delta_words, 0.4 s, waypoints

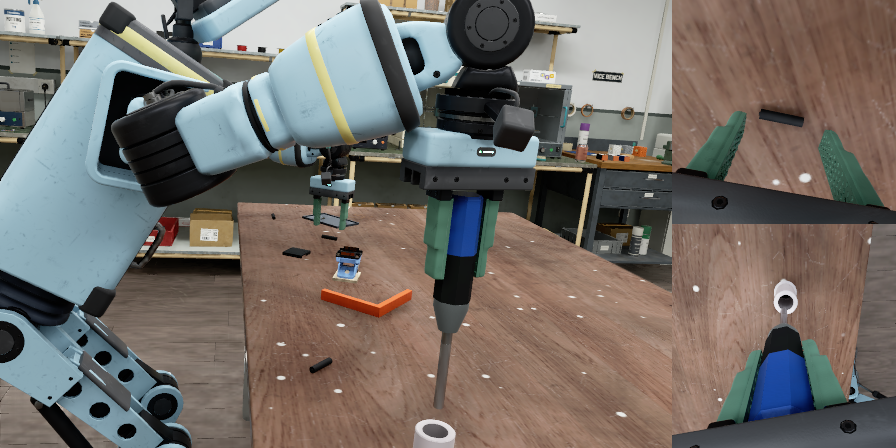R 123 158 536, 0 100 1, -93 0 -36, 33. L 11 377 1577, 0 100 -1, -91 0 42, 65. Base. Camera 422, 2 23 97, 100 -7 0

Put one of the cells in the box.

R right 1 down 1 near 11 cw 1 close 31 L right 0
